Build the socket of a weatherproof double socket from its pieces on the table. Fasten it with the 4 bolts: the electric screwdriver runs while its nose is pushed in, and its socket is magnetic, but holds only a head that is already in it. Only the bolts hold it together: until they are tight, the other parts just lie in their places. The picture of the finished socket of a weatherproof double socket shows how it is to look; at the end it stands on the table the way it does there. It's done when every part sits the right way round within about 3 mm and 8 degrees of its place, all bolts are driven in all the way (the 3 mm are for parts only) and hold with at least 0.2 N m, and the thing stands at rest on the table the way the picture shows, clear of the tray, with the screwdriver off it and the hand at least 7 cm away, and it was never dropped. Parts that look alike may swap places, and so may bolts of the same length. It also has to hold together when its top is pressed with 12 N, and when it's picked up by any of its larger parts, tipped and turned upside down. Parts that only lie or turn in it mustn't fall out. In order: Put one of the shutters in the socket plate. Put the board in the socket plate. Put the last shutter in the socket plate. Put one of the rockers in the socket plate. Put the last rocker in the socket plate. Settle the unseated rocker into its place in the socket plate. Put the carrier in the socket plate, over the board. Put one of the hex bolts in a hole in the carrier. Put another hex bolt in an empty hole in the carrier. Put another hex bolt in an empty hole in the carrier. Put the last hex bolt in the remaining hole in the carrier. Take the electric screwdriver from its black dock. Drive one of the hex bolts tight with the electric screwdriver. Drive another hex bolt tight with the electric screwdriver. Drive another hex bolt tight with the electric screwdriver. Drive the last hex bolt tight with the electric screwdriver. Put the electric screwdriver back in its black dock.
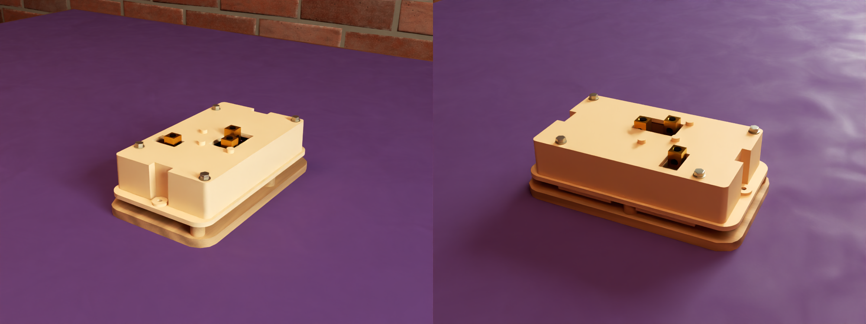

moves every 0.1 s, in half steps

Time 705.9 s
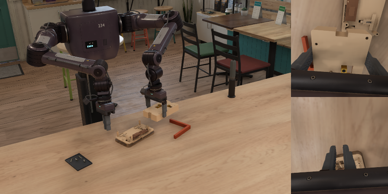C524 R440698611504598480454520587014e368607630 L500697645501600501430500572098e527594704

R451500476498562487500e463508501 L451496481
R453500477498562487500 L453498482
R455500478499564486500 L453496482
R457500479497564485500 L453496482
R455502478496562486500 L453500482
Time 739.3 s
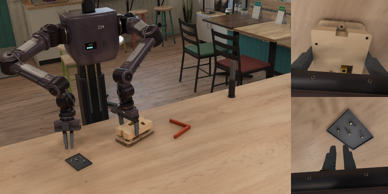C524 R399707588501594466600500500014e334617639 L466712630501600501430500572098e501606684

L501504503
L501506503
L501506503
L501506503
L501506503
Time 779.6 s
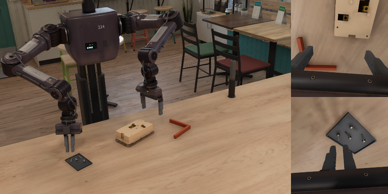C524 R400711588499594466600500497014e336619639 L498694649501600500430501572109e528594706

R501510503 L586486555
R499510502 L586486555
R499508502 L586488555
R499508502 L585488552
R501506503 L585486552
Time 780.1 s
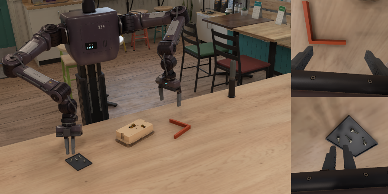C524 R400714589499594466600500497014e336620639 L522691664501600500430501572109e540592727

R499506502 L582488555
R499506502 L571488549e512496554
R498504504 L560490541
R499502502 L542492527
L528496520
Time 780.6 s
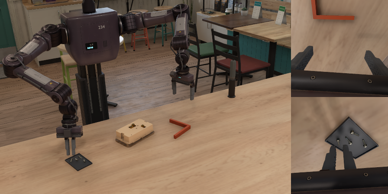C524 R400716589499594466600500497014e336621639 L538689674501600500430500572109e543592743

L515498510
R497500501 L504498505
hold
hold
hold
hold
L499498502
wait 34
R498506504
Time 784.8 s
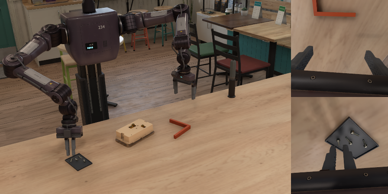C524 R400716589499594466600500497014e336621639 L540689675501600500430500572109e543592744

R496516503501496498500
R496520500
R497516501500498500500
R501512503
R499510502
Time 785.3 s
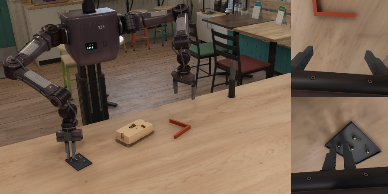C524 R399720589500594466600500499014e337623639 L540689675501600500430500572109e543592744

R497508501
hold
hold
hold
hold
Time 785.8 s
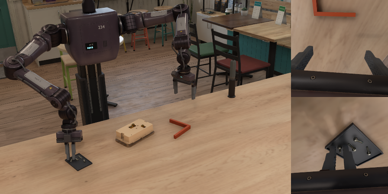C524 R399722588500594466600500499014e337624640 L540689675501600500430500572109e543592744

hold
hold
hold
hold
R499498502
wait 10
R499498502500500500497
hold
hold
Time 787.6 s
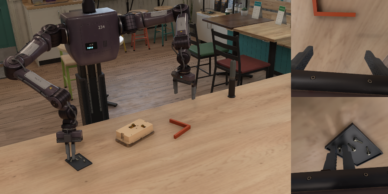C524 R399722589500594466600500499011e337623640 L540689675501600500430500572109e543592744

R499498502500500500497
hold
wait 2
R499498502500500500497
R499500502500500500507
hold
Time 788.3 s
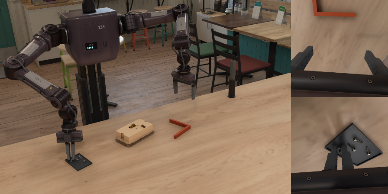C524 R399722589500594466600500499009e337624639 L540689675501600500430500572109e543592744

hold
R499498502
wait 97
R499492502500500500490
R499476502
R499456502500498500500
R503432504500494500500
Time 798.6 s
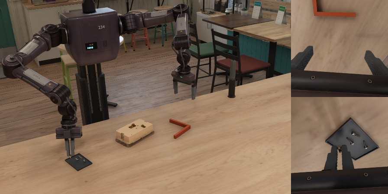C524 R399715589500594466600500500009e336622640 L540689675501600500430500572109e543592744

R513420509498484504500
R531434519494462506500e501472494
R547456527493444510500
R552476530489438512500
R554488531488438514500
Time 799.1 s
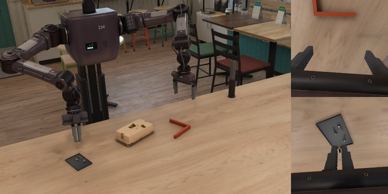C524 R410701595508592461590510543008e334616639 L540689675501600500430500571109e543592744

R552496530486438513500
R551496532484438512500
R551496532484438514500e518494492
R553494533483440516500
R552494530480440516500
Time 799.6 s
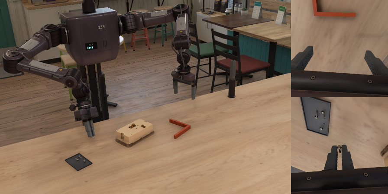C524 R425700603520587456549530582008e339615637 L540689675501600500430500572109e543592744

R552496530477440517500
R550496529477442517500e531492489
R551496532476444519500
R552496530474444518500
R551496532474444520500
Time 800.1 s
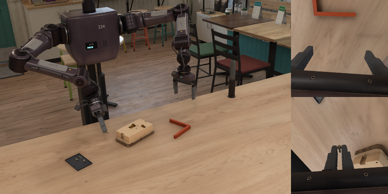C524 R440700611531581450493554584008e347614634 L540689675501600500430500572109e543592744

R549494531471446521500e545488488
R551494532469446520500
R552496530468448522500
R550496529467448523500
R550496529467450523500e566476492
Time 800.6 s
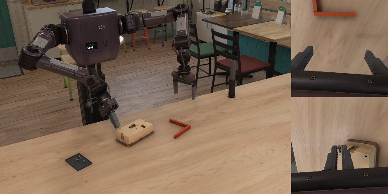C524 R455699619541573445445568549008e360610631 L540689675501600500430500572109e543592744

R550494529464452524500
R549494531462452525500
R549494531462452525500
R549494531462454525500e585470511
R549492531462458525500
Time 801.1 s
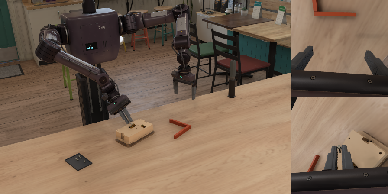C524 R469698627551563441419558493008e381602632 L540689675501600500430500572109e543592744

R549492531459458526500
R549492531458458528500
R549494531458462528500
R549494531456464527500
R548494530455464528500
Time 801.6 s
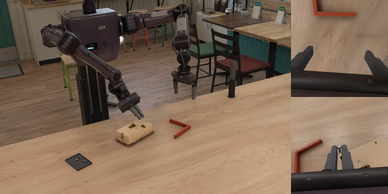C524 R484697636558553438420523444008e404598640 L540689675501600500430500572109e543593744

R540502526459468526500e555510534
R530518520470478518500e534528521 Le499494493
R518530514481486510500e524532515
R506528506
R500520504497498501500e505520503
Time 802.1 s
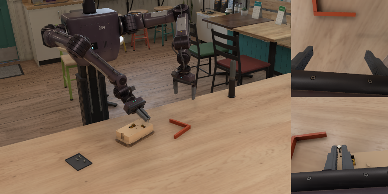C524 R490703639562547437429500430008e413604646 L540689675501600500430500572109e543592744

R498508504
hold
hold
hold
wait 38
R496504500501500498500
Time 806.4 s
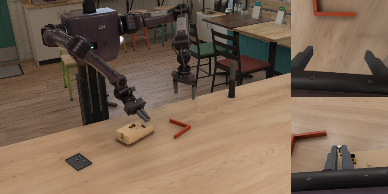C524 R490703640562547437429499430008e413605646 L540689675501600500430500572109e543592744

R496510500503500499500e495508497
R496510500
R496508500e496510498
R497506501
hold
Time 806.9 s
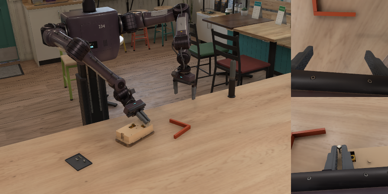C524 R490706639562548437429500430008e412607645 L540689675501600500430500572109e543591743

hold
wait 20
R496500503
R496504503
R499506502
R499506502
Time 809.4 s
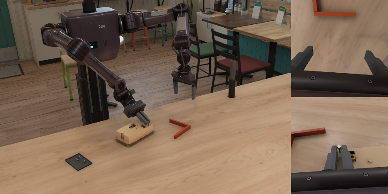C524 R490707639562548437429500430008e412608645 L540689675501600500430500572109e543591743

R497506501
R497506501
R497506501
R497506501
hold
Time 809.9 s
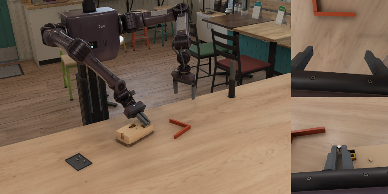C524 R490708639562547437429500430008e413609646 L540688675501600500430501572109e543591743

R498498499500500500500
hold
hold
hold
hold
hold
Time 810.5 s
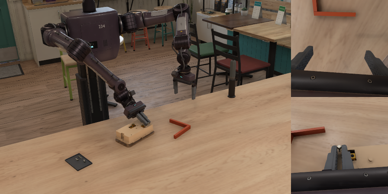C524 R490708639562547437429500430008e413609646 L540689675501600500430500572109e543591743

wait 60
R499500502500500500515
R499500502500500500507
hold
hold
hold
hold
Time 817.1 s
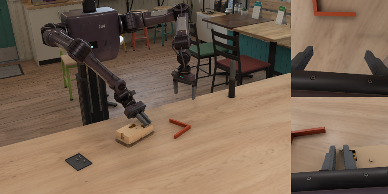C524 R490708639562547437429500430015e413609646 L540689675501600500430500571109e543591743

hold
R493494505
R488484510e487498491
R486474513e475498482
R486466513
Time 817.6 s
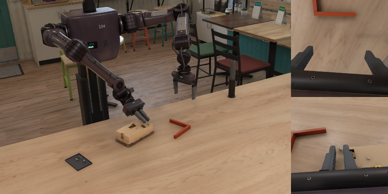C524 R488704641562547437429500430015e410608644 L540688675501600500430500572109e543591743

R487462511
R491462509
R494468506
R494478503
R495486502
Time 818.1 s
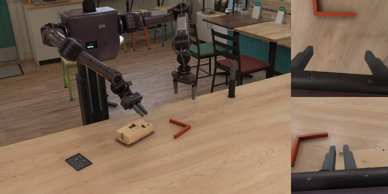C524 R486696643562547437429500430015e405605640 L540689675501600500430500572109e543591743

hold
hold
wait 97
R497498501500500500503
R488500496504500502500
R475504487509500505500
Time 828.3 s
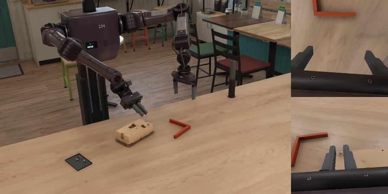C524 R485696642562548438429500430015e403605640 L540689675501600500430500572109e543591743

R457510470515502510500
R440512459521502516503
R430514453525502520496e425470471
R424514451527502521500e399494469 Le500502496
R423514450528502520500e385516473
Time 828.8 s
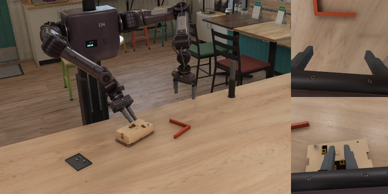C524 R470700631551568448427503432018e385599632 L540688675501600500430501572109e543590743

R421514449527502521506e391522483 Le499508497
R424510448525504520500
R424514451525504520500
R426514452526502523500
R425510449526504523500
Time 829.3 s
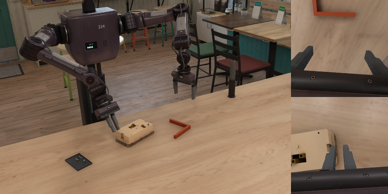C524 R449704617534588467425505435014e364599630 L540689675501600500430500572109e543591744

R423512450526504523500
R422512451527504521500e479508500
R423512452527504521500 Le499500493
R421512453524504522500
R422510454524504524500
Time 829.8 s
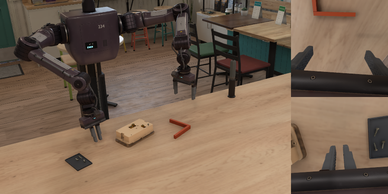C524 R428708603514599490421505439014e358599631 L540689675501600500430500571109e543591744

R426506452524504524500
R425508453524504524500e546522495
R426508456524504522500 Le499500493
R439518465520504518500
R460528474511502513500
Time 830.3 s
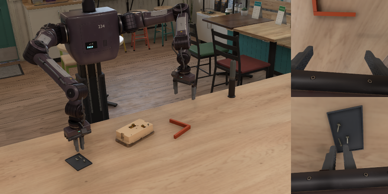C524 R409711590494599512418502443014e369605630 L540689675501600500430500572109e543591744

R480526487503500506500
R491524500501500503500
R496514503
hold
hold
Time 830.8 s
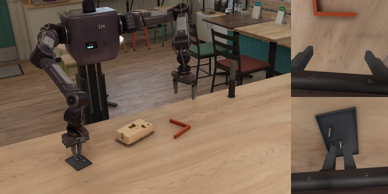C524 R407717589490598515418501443014e374609631 L540689675501600500430500572109e543591744

R497498501
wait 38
R496504503
R495514502500498500500
R495520502500496500500
R496518503500496500500
